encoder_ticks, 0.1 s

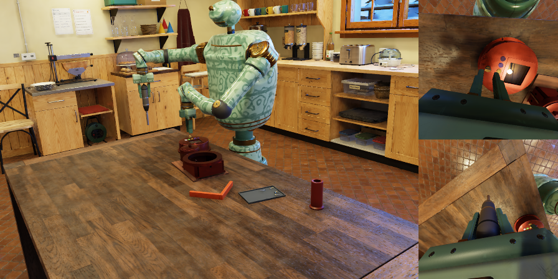R joints 81 76 -72 118 126 -116 10, 398 -370 262, 0 0 -100, -94 33 0, 36. L joints 50 -4 -80 98 92 -133 129, 290 -93 94, 0 0 -100, 19 98 0, 21. Torso joints 349. Base. Camera 1254 1574 615, -52 -80 -29, -83 56 -6
2965,2909,1232,3389,3485,730,2157,36,2613,2002,1133,3161,3098,540,3515,21,349,0,0,2048

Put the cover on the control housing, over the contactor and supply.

2967,2909,1232,3390,3487,727,2159,26,2608,2002,1132,3157,3088,546,3507,21,349,0,0,2048
